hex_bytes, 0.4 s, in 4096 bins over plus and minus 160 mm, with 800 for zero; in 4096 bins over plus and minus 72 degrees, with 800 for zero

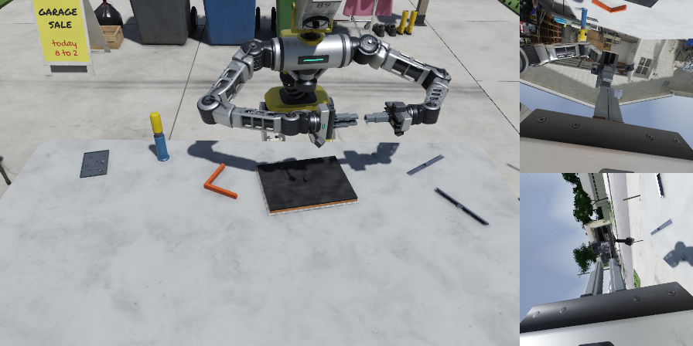R 307 709 1065, 99 0 14, 0 100 0, 13. L 358 708 1073, -99 0 -14, 14 0 -99, 0. Base. Camera 978, 0 66 75, 100 0 0

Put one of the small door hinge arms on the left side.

8117FB8AB809800812E73800800800800800800FFF800800800
